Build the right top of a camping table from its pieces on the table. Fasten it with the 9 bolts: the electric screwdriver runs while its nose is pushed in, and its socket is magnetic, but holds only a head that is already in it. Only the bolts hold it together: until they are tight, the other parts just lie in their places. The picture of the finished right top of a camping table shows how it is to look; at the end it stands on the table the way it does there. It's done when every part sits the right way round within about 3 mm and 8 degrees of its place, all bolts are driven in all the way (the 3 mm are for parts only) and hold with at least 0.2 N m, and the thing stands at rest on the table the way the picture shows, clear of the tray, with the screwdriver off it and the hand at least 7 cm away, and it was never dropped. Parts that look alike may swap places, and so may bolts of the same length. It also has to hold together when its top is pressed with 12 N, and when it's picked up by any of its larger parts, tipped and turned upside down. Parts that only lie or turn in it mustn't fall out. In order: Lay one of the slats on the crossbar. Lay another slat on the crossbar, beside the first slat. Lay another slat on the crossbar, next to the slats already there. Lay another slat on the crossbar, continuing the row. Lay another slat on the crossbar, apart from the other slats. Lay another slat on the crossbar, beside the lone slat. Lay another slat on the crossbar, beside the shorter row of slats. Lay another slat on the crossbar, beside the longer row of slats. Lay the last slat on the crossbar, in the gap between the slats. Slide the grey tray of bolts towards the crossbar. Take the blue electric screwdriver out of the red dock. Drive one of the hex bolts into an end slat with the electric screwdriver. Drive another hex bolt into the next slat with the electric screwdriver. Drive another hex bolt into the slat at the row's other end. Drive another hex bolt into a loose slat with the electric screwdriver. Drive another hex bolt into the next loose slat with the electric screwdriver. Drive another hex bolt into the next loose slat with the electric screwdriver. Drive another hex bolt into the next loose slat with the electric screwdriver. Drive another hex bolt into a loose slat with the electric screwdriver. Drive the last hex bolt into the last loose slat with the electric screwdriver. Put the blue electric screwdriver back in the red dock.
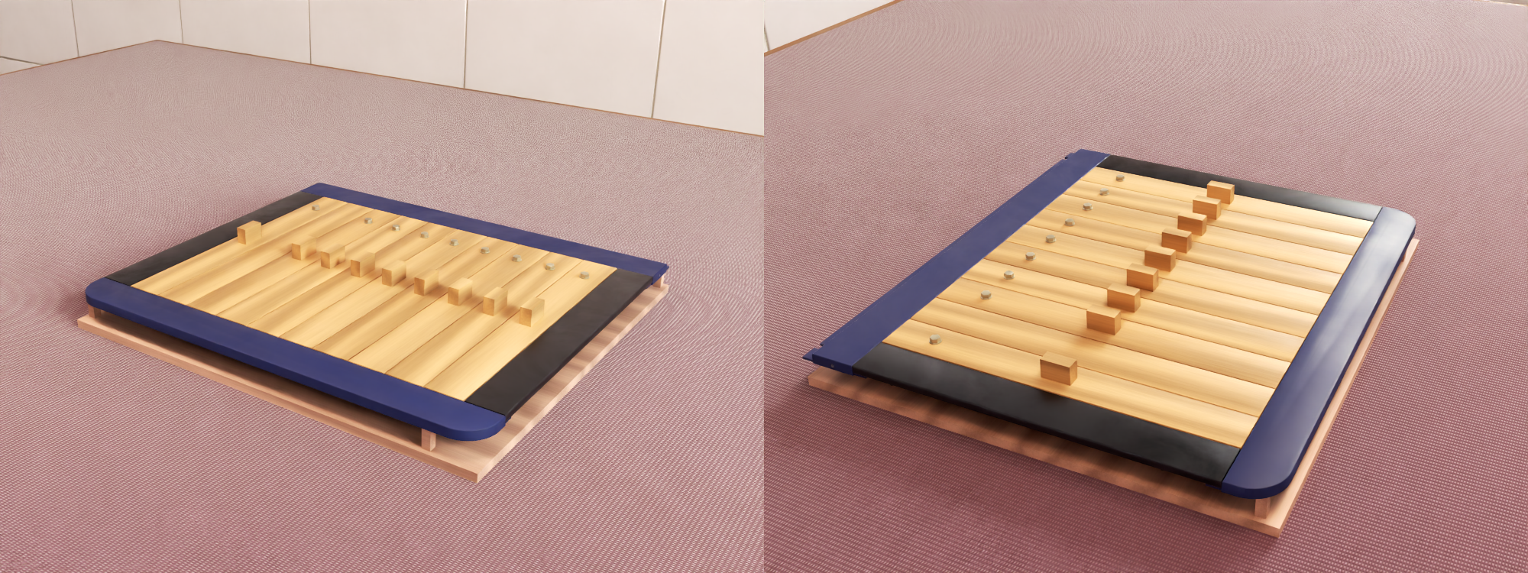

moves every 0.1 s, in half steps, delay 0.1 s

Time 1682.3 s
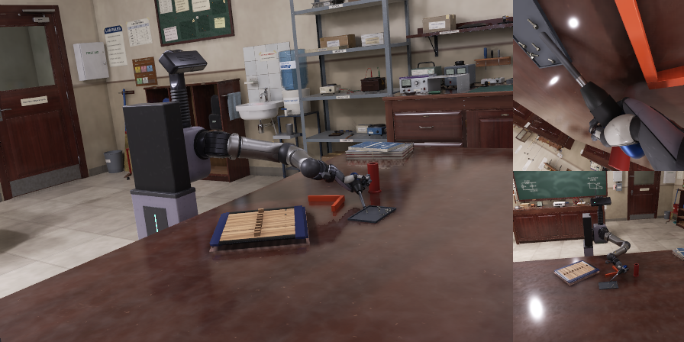C512 R584611708596478482526594520000t513541602i518549603m504535603r490542601e523595787

hold
Rr501499499
Rr501498499
R498496501498500501500r500499499
hold
Rr500501500
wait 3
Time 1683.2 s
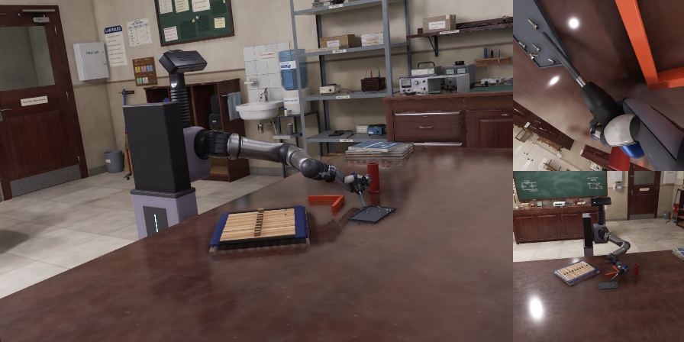C512 R584611708596478483526595520000t513541602i518549603m504535603r490541600e523595787

hold
hold
hold
hold
Rt499508497
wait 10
Rr500499499
Rm499500500
hold
Rm500501501r500501500
Rm500502502
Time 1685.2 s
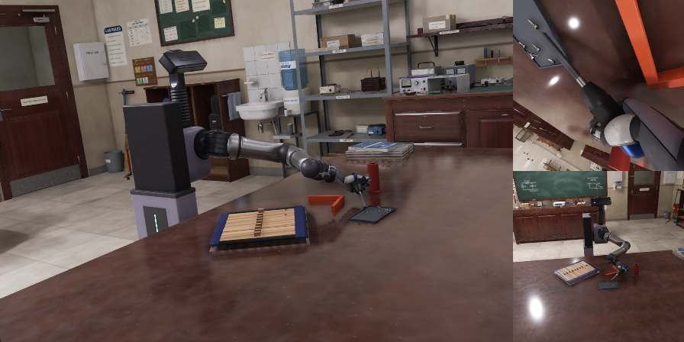C512 R584611708596478483526595520000t513541602i518549603m503536604r490541599e523595787

Rm500502501r500503502
Rm500499500
Rm500498499r500501501
Rm500499500r500499499
Rr500498499
Rm500501500
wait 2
Ri499494498
Rm500499500r500499499
hold
Rm500500501
hold
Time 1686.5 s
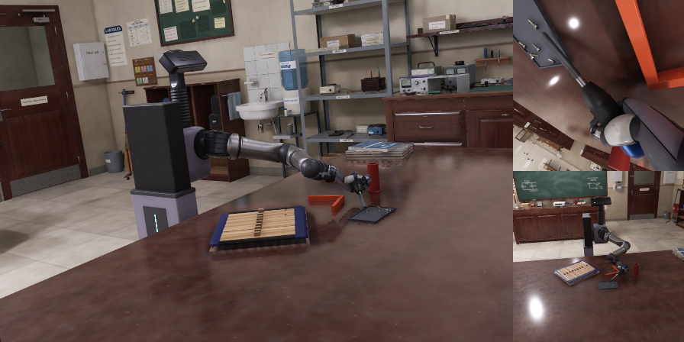C512 R584611708596478483526595520000t513542602i518549603m503537604r490541599e523595787

hold
Rm501499500
hold
Rm500499499
Rm500497498
hold
Rm500499500r500499500
hold
hold
Rr500499499
Rr500498499
hold
Rr500499500
hold
hold
hold
Rr501499499
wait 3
Rr500501500
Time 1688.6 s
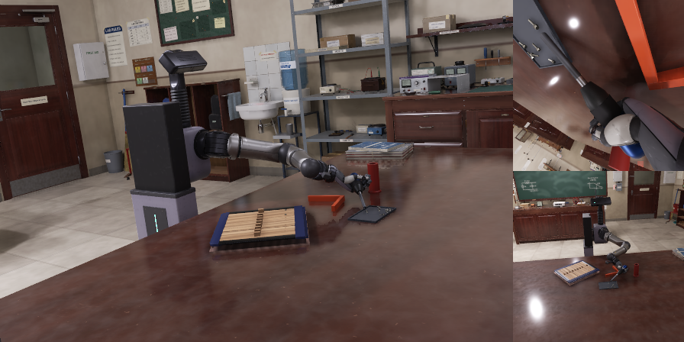C512 R584611708596478483526595520000t513541602i518549603m503537604r491540598e523595787

hold
Rt500508497
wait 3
Rm501498499
hold
hold
Rm500497498
Rm500496497
R497498499m500497498
R496504498497498499500m500499499
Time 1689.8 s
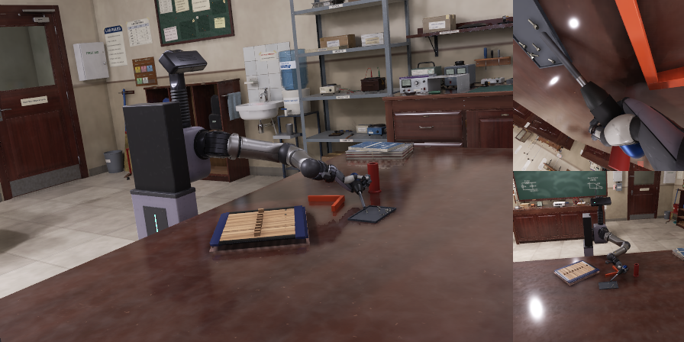C512 R584611708596478483526595520000t513541602i518549603m503536603r491540598e523595787

R494508494497496499500r499505503
R494512494497496499500
R494510494m501499500
hold
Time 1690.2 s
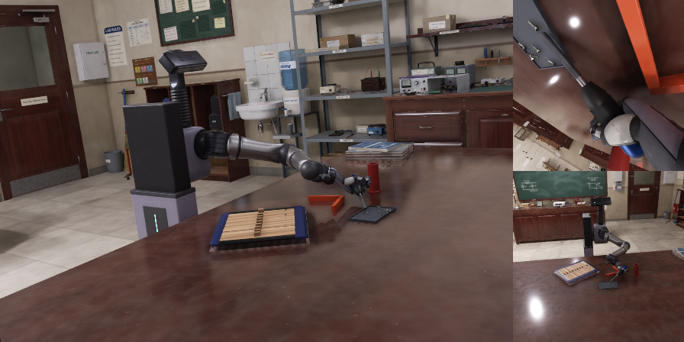C512 R584613707596477484526595519000t513541602i518549603m503536603r490544600e523596786

Rm501498499
Rm500496497
Rm500495497
Rm500497498
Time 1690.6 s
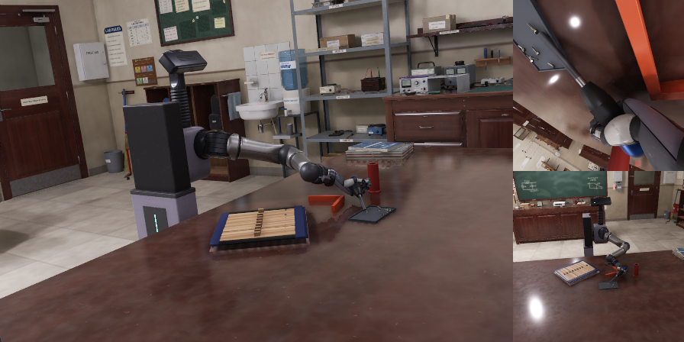C512 R583614707596477485526595519000t513541602i518549603m504537603r490545601e523597785

Rm501500501
hold
hold
Rm500496498
